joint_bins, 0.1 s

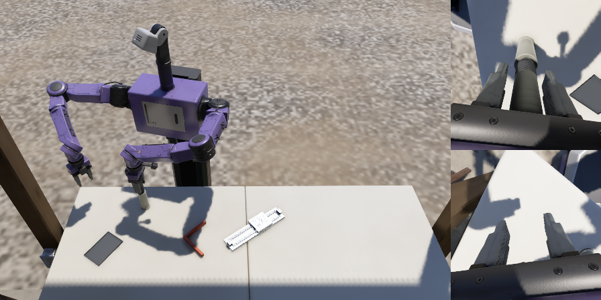R joints 121 80 45 125 -67 -90 10, 399 -331 151, 0 0 -100, -87 50 0, 50. L joints 100 9 72 104 -60 -85 35, 371 -56 157, 0 0 -100, 99 13 0, 50. Torso joints 771. Base. Camera 1354 648 1486, -69 -20 -70, -26 96 -2

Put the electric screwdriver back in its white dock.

128 128 128 128 128 128 128 135 132 129 130 129 133 126 128 136 128 128 128 128
